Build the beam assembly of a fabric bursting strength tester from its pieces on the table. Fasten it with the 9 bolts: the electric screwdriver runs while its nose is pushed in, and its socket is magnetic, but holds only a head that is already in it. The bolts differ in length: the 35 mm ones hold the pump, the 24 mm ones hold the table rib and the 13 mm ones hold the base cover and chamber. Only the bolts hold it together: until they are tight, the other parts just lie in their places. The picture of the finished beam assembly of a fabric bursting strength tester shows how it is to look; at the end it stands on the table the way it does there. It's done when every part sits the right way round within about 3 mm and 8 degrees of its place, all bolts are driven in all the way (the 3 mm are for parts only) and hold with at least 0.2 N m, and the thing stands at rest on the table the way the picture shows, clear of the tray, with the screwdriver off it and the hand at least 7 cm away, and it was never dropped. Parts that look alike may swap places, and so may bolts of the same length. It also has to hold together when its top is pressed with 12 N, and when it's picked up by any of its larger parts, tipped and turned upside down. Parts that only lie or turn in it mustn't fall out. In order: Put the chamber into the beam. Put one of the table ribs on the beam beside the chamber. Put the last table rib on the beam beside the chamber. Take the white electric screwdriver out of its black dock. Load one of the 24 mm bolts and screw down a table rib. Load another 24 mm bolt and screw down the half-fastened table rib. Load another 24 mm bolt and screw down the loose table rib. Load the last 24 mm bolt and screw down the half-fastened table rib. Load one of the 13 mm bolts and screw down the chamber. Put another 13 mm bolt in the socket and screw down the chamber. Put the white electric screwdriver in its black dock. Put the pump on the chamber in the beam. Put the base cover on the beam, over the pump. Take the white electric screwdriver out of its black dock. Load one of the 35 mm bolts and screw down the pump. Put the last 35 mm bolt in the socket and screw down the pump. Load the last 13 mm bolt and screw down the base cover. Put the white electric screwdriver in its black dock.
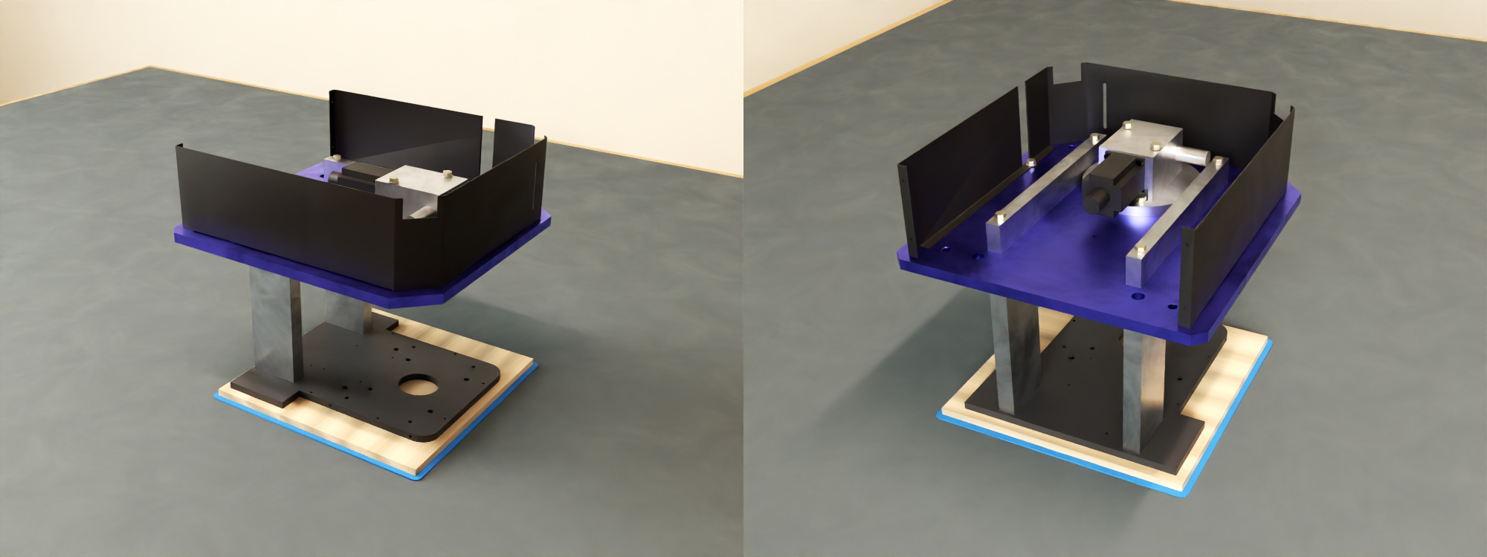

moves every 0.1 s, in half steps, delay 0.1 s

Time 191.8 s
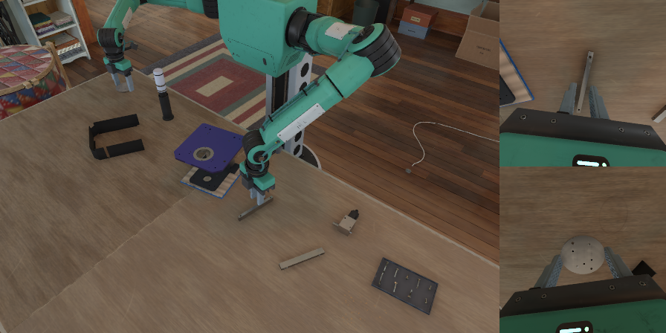C545 R363700572499600500585501447074e371635665 L502712425500600499561500421023e573601448

R554422441 Le496502498
R560436435500498500500e474480423
R564456427 Le500508500
R565472422500498500500e478484404
R568488422
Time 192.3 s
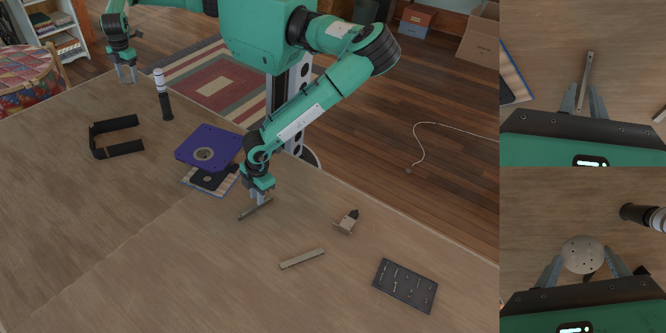C545 R378682556499600500585501448074e365630648 L502712425500600499561500421023e573600448

R568490422500498500500
R568500422
R566500419e499496395
R566502419497498499500 Le496504501
R566500416
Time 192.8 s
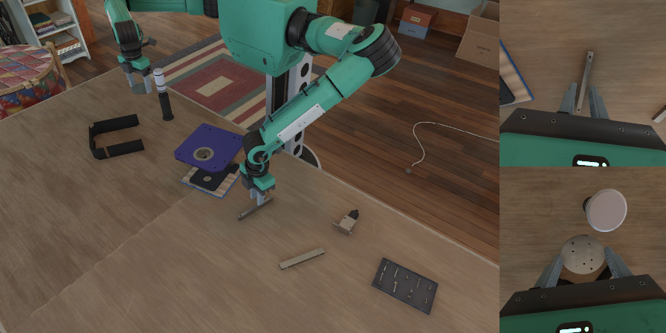C545 R395681534499600501586501449074e362628621 L502712425500600499561500421023e574601448

R566498419500498500500
R567498421500498500500
R568494422
R570494421497498499500
R571496423
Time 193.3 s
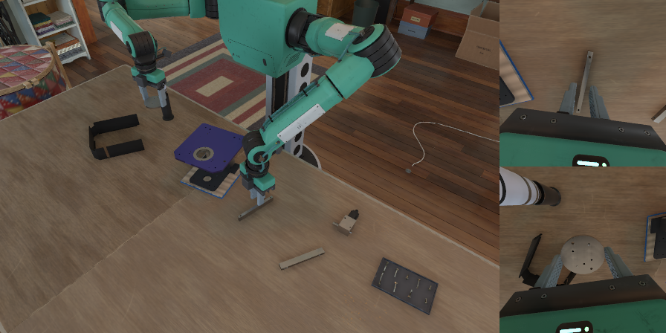C545 R413681512499600500587501450074e367627593 L502712425500600500561500421023e573600448

R571498423500498500500
R568496422500498500500
R567496421e556494411
R567496421497498499500 Le495502496
R569494424
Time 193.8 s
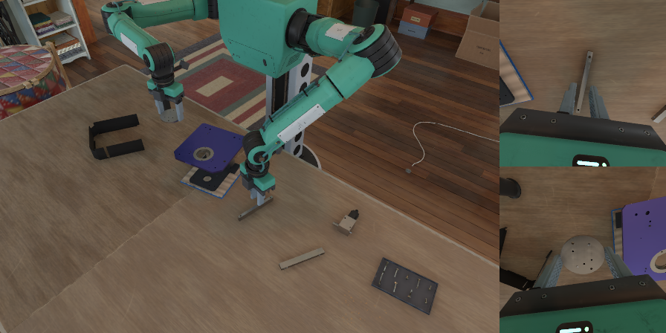C545 R431680490499600501587501451074e379627567 L502712425500600499561500421023e574601449

R570494421
R572502420498498501500
R568500418
R566500419497498499500
R555502431499498498500
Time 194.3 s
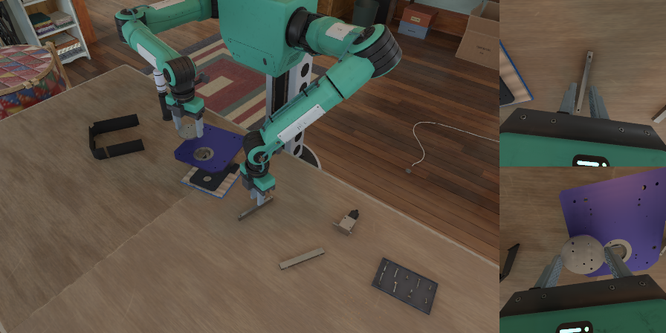C545 R450680468498600500588502453074e399625546 L502712425500600500561500421023e573600448

R542506448
R525516466
R509524484
R501520497
R499508503
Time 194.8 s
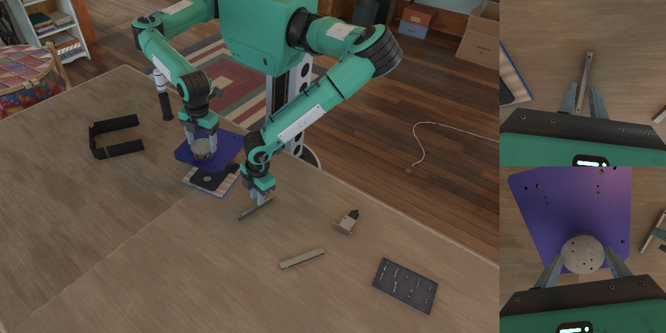C545 R460684456499600500589501453074e413628537 L502712425500600500561500421023e573600448

hold
hold
hold
hold
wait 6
R499498503495498503500
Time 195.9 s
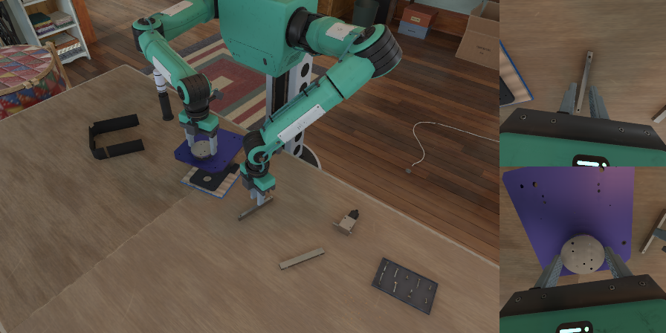C545 R460685456499600500589501454074e413628536 L502712425500600500561500421023e573600448

R498500504487498506500
R499502506483498507500
R498506504483500507500
R499508503486500507500
R499508503
